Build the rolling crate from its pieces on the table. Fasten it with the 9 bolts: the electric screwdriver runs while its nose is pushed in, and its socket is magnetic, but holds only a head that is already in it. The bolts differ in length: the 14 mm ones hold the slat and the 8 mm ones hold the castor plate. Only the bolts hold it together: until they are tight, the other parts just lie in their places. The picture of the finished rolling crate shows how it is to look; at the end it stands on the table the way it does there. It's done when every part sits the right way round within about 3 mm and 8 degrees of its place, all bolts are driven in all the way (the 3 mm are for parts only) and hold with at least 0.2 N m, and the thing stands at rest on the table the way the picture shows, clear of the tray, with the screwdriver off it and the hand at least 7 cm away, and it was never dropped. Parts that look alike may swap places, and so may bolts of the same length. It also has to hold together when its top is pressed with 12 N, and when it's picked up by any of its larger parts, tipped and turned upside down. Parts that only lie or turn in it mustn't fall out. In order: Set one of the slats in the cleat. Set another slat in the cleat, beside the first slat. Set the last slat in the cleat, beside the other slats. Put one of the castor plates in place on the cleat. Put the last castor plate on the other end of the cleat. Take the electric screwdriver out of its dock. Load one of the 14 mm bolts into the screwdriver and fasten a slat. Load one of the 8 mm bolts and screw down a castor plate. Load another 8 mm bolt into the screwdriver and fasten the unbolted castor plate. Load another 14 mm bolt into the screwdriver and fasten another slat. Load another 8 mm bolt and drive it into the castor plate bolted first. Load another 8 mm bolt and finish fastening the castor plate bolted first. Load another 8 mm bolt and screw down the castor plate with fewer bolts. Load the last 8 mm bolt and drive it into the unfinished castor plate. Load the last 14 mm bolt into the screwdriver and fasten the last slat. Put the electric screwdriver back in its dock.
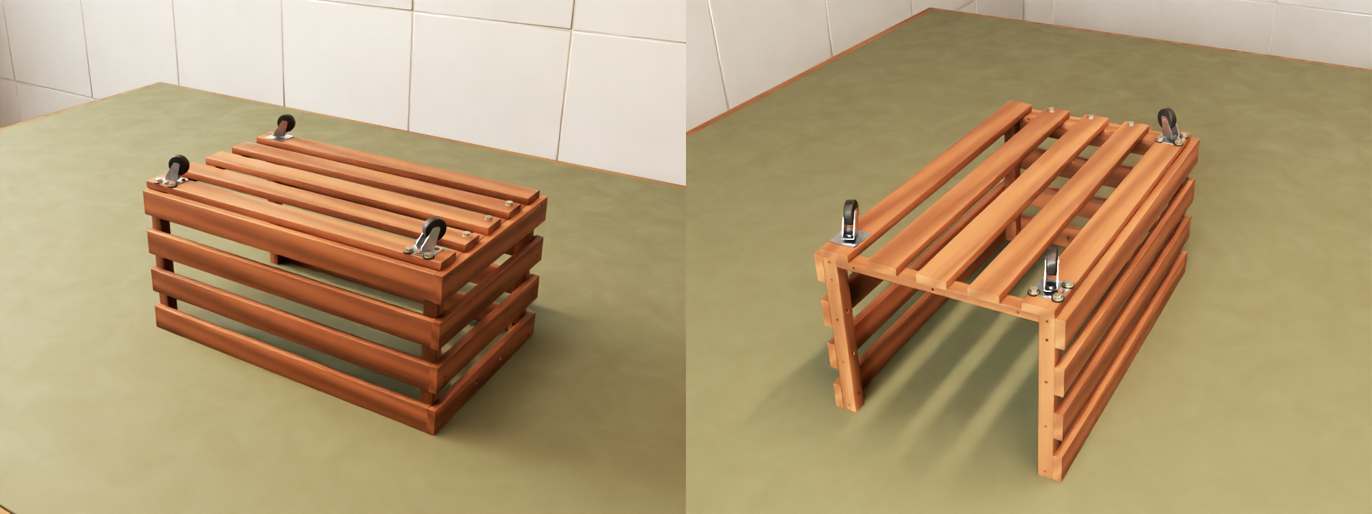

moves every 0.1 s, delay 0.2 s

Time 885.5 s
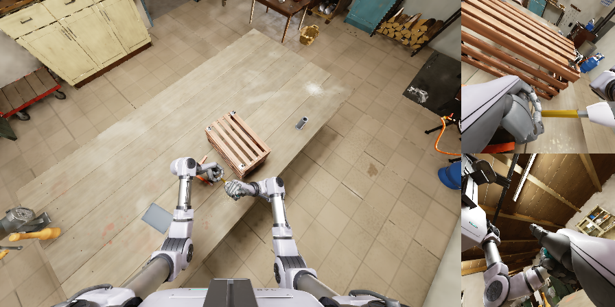C569 R500654257427486433458431559000t568594580i521532566m505529560r490527557l473539570e554650202 L492695289561555443457462418000t515460608i521450610m505456568r489459560l473462555e459648216 E500569

L499501500
L499502501
L498503502
L497503503
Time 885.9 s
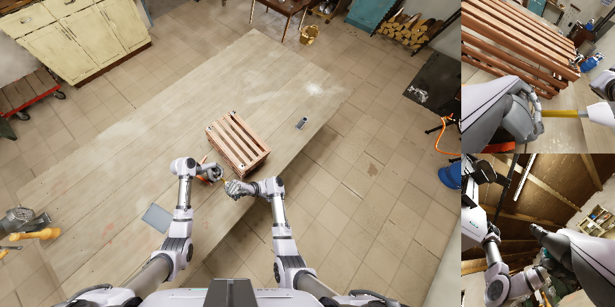C569 R500654257428486432458431559000t568594580i521532566m505529560r490527557l473539570e553650203 L492695289561555443457462418000t515461608i521450610m505456568r489459560l473462555e458648217 E500569

L497503503
Lt501498500i500502499
L500502500
hold
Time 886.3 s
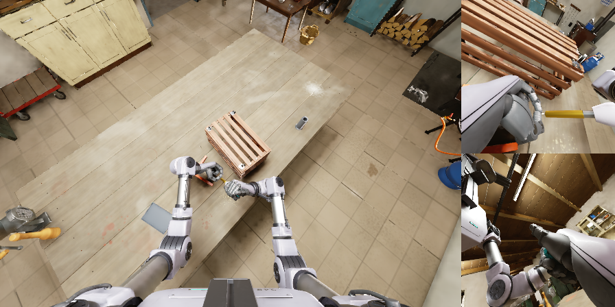C569 R500654257428486432458431559000t568594580i521532566m505529560r490527557l473539570e553650203 L491696290561555443457462418000t515460607i521451609m505456568r489459560l473462555e457648218 E500569

hold
Lt500498499
hold
hold
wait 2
